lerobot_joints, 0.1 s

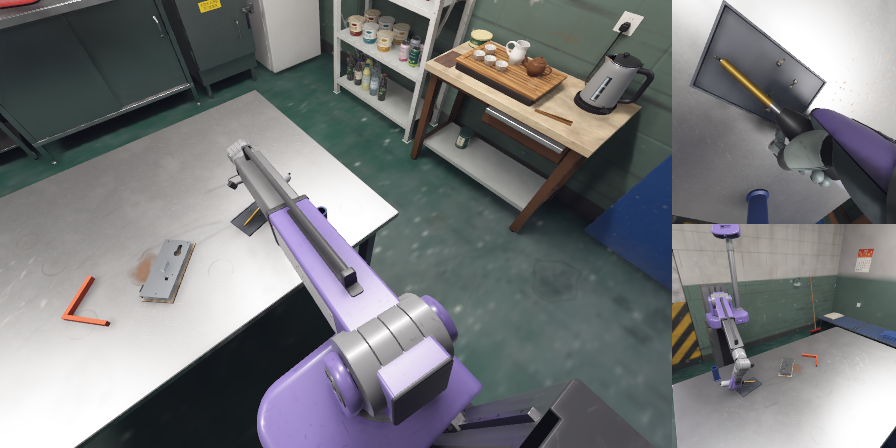R joints 7 75 265 -19 -95 -8, 649 -139 37, -86 -20 -47, 50 -18 -85, 0, tips 36 65 102, 19 31 74, 6 29 74, -8 26 69, -20 27 70. Torso joints 685. Base. Head -38 55. Camera 14 126 894, 45 -35 -82, -61 -79 0
{"j1.pos": 7.2, "j2.pos": 74.7, "j3.pos": 265.0, "j4.pos": -19.3, "j5.pos": -95.4, "j6.pos": -7.8, "grip.pos": 0, "thumb_x.pos": 35.9, "thumb_y.pos": 65.3, "thumb_z.pos": 102.2, "index_x.pos": 19.1, "index_y.pos": 31.5, "index_z.pos": 73.5, "middle_x.pos": 5.7, "middle_y.pos": 28.9, "middle_z.pos": 74.0, "ring_x.pos": -8.4, "ring_y.pos": 25.9, "ring_z.pos": 68.7, "little_x.pos": -20.0, "little_y.pos": 27.2, "little_z.pos": 69.7, "t1.pos": 685.0, "forward.pos": 0.0, "left.pos": 0.0, "turn_left.pos": 0.0, "pan.pos": -37.9, "tilt.pos": 55.0}

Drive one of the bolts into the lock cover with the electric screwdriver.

{"j1.pos": 7.1, "j2.pos": 74.8, "j3.pos": 263.7, "j4.pos": -19.5, "j5.pos": -95.2, "j6.pos": -7.5, "grip.pos": 0, "thumb_x.pos": 34.0, "thumb_y.pos": 69.7, "thumb_z.pos": 99.3, "index_x.pos": 20.1, "index_y.pos": 30.4, "index_z.pos": 63.4, "middle_x.pos": 5.0, "middle_y.pos": 29.1, "middle_z.pos": 73.8, "ring_x.pos": -8.7, "ring_y.pos": 28.8, "ring_z.pos": 51.8, "little_x.pos": -17.8, "little_y.pos": 27.2, "little_z.pos": 48.7, "t1.pos": 685.1, "forward.pos": 0.0, "left.pos": 0.0, "turn_left.pos": 0.0, "pan.pos": -37.9, "tilt.pos": 55.0}
